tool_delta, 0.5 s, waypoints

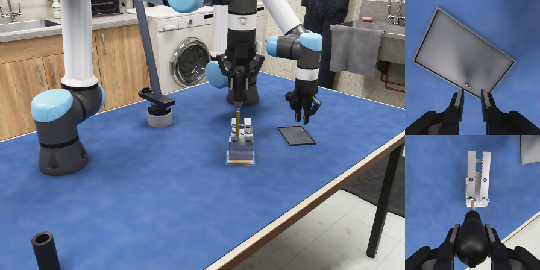R 101 318 1002, -1 100 5, 100 1 -6, 35. L 360 532 1240, 0 100 0, -63 0 78, 25. Camera 592, -1 44 90, 100 1 0

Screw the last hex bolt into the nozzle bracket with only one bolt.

R500500499500500500465 L499498503500500538500
